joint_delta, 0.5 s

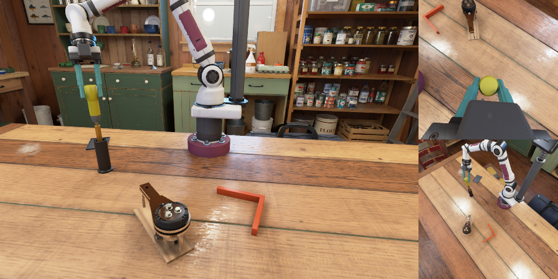R joints 71 21 95 3 87 -138, 224 -320 253, 40 24 -88, 51 -86 0, 34. Camera 861 99 395, -92 -10 -38, -12 99 1

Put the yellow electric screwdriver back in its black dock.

R499544561562384489490
